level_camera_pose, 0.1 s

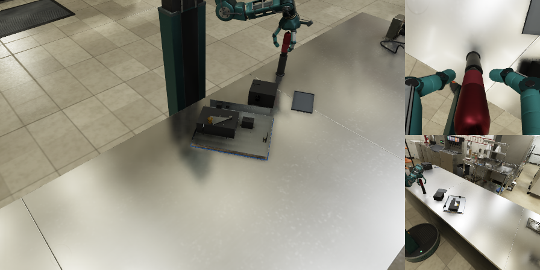R 408 767 1433, 1 100 0, -68 0 -73, 60, tips 0 -38 152, 33 19 152, -33 19 152. Base. Camera 932, 0 69 72, 100 0 0
R602692608501600500432500427060t500500500i500500500m500500500 B500500500

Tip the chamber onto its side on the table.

R602682608500600500432500427060i499500500m501500501
